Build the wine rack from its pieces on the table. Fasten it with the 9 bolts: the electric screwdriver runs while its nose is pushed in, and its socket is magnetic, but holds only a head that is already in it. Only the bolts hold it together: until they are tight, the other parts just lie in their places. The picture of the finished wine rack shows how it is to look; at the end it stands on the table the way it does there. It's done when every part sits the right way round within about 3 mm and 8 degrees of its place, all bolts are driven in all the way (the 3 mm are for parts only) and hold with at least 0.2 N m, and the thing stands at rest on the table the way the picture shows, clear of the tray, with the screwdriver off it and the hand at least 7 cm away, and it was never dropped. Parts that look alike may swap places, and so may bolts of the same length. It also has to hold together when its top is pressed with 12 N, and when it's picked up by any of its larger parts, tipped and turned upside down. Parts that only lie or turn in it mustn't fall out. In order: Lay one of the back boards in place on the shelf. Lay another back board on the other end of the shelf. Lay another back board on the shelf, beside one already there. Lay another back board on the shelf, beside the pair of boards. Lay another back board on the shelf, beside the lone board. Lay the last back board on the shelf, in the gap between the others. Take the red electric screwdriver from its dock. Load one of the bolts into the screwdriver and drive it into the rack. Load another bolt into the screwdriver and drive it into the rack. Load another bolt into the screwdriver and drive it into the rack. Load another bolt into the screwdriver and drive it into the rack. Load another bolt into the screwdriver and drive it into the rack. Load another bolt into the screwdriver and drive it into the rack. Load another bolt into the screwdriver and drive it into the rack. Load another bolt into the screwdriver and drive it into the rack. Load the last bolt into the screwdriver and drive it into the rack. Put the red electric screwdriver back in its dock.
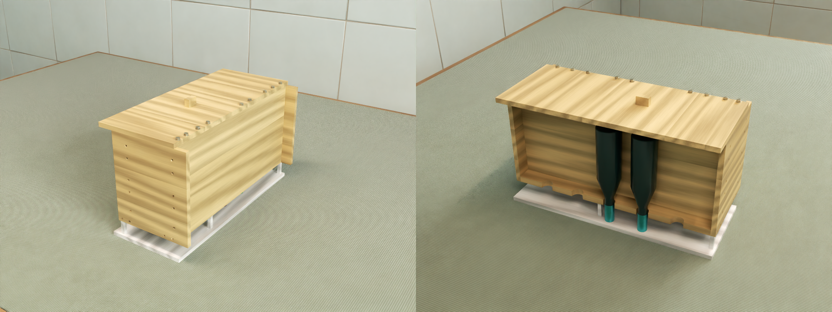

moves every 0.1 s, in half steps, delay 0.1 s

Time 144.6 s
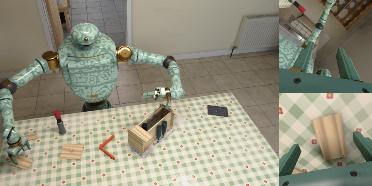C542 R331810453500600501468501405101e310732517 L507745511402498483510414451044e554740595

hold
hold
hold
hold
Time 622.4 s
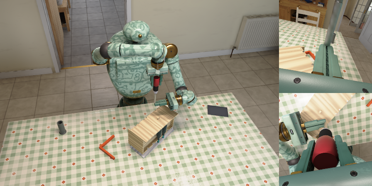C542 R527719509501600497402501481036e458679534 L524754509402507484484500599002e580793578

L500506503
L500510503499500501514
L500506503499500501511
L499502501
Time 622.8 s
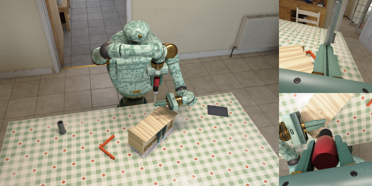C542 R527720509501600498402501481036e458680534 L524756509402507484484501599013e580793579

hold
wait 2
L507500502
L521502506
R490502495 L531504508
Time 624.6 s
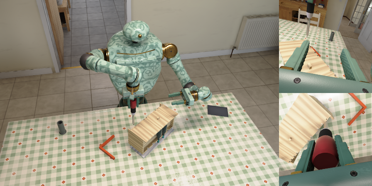C542 R494740484501600498402501481036e430691523 L548750514402507484484500599061e595788583

R501504504
hold
hold
hold
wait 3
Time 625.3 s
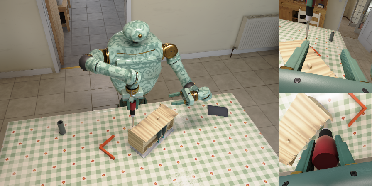C542 R495742484501600498402500481036e430691522 L548750514402507484484500599061e595788583

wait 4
R499500501
R500504500
R500506500
R499506499
R499506499
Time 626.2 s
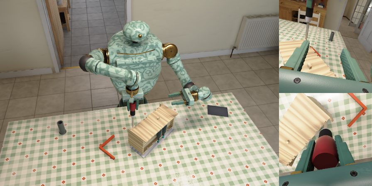C542 R495743484501600498402500481036e430692522 L548750514402507484484500599061e595788583

R499504499
hold
R500498500
R499500501
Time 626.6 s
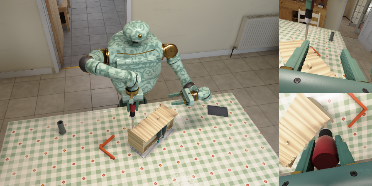C542 R495744483501600498402501481036e430693522 L548750514402507484484500599061e595788583

R500500503
R500500503
R500504503
R500506503
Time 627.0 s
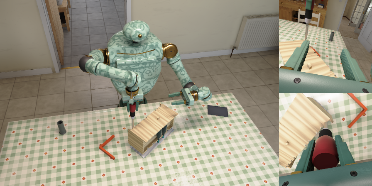C542 R495745483501600497402500481036e430693522 L548750514402507484484500599061e595788583

R500496500
R500496500
hold
hold
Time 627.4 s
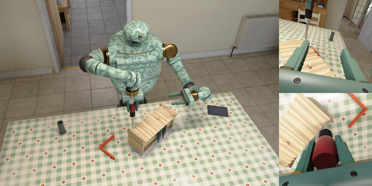C542 R495745483501600498402500481036e430693522 L548750514402507484484500599061e595788583

hold
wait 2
R500498503
R501498504
R504500504
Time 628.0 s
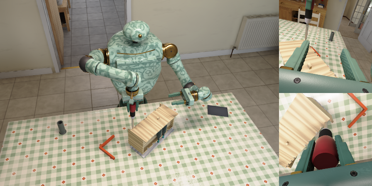C542 R495745483501600497402500481036e430693522 L548750514402507484484500599061e595788583

hold
R501496501
R500496503
hold
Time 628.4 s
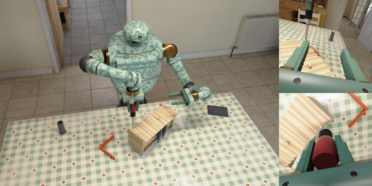C542 R495745484501600498402500481036e430693522 L548750514402507484484500599061e595788583

R499498501
R497500500
R499502501
R500504503
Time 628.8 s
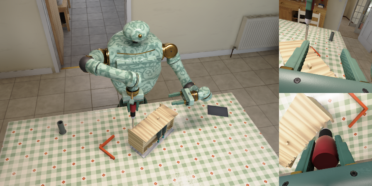C542 R495745484501600498402501481036e430693521 L548750514402507484484500599061e595788583

R500504503
R500502503
R499502501
hold
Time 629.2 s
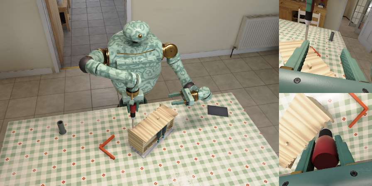C542 R495747484501600497402500481036e430694521 L548750514402507484484500599061e595788583

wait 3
R500498503
hold
R500500503
R500504503
R500506500
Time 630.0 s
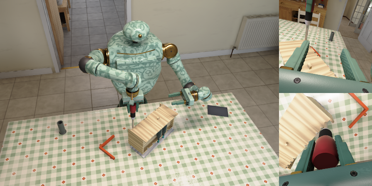C542 R495747484501600497402500481036e429694521 L548750514402507484484500599061e595788583

R500506500
hold
hold
hold
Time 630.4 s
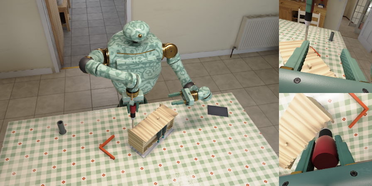C542 R495747484501600497402500481036e430694521 L548750514402507484484500599061e595788583

hold
R499508501
hold
hold
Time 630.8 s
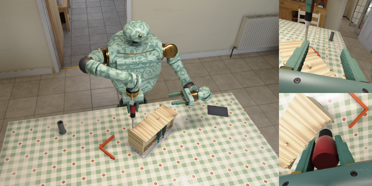C542 R495747484501600497402500481036e429694521 L548750514402507484484500599061e595788583

R500508500
hold
hold
hold
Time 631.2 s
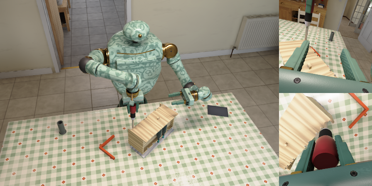C542 R495748484501600497402500481036e430694521 L548750514402507484484500599061e595788583

R499508501
hold
R500508500
R500510500
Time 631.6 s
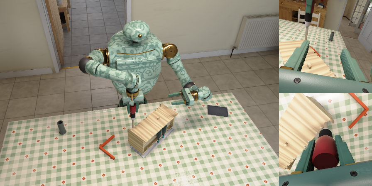C542 R495748484501600497402500481036e429694521 L548750514402507484484500599061e595788583

hold
hold
hold
hold
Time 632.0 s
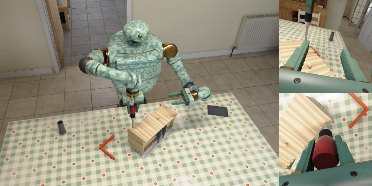C542 R495748484501600497402500481036e430694521 L548750514402507484484500599061e595788583

hold
hold
hold
hold
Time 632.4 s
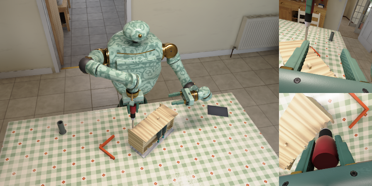C542 R495748484501600497402500481036e430694521 L548750514402507484484500599061e595788583

R500510500
hold
hold
hold
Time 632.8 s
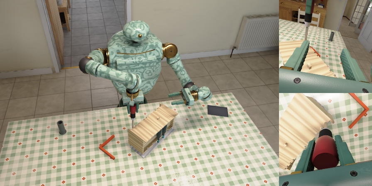C542 R495748484501600497402500481036e430695521 L548750514402507484484500599061e595788583

hold
hold
hold
hold
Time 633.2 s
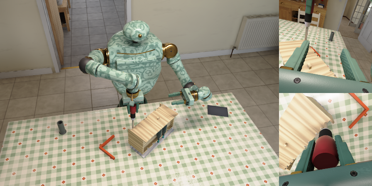C542 R495748484501600497402500481036e430695521 L548750514402507484484500599061e595788583

hold
hold
R499510501
hold
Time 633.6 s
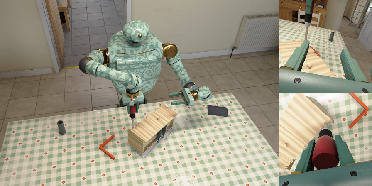C542 R495748484501600497402500481036e429695521 L548750514402507484484500599061e595788583

hold
R500508500503500500500
R500510500
hold
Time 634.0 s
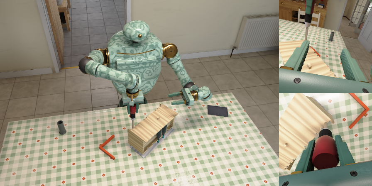C542 R495749484501600497402500481036e430695521 L548750514402507484484500599061e595788583

hold
hold
hold
hold
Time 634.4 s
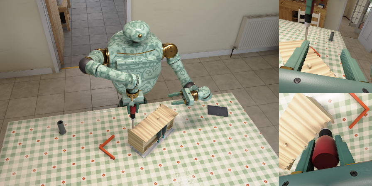C542 R495749484501600497402500481036e430695521 L548750514402507484484500599061e595788583

hold
hold
hold
hold
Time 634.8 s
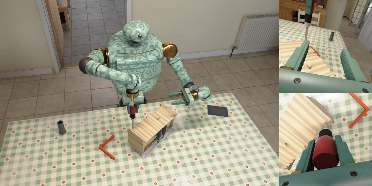C542 R495749484501600497402500481036e430695521 L548750514402507484484500599061e595788583

R499510501
hold
hold
hold
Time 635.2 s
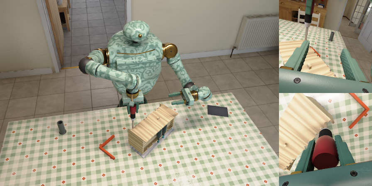C542 R495749484501600497402500481036e429695521 L548750514402507484484500599061e595788583

hold
hold
hold
hold
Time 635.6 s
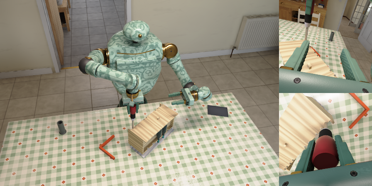C542 R495749484501600497402500481036e429695521 L548750514402507484484500599061e595788583

R500510500
hold
hold
hold
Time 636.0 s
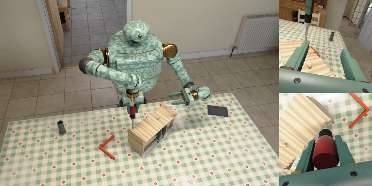C542 R495749484501600497402500481036e430695520 L548750514402507484484500599061e595788583

hold
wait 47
R500508503
R500498503 L500498500503500482500
R498482504 L501494499508500458500
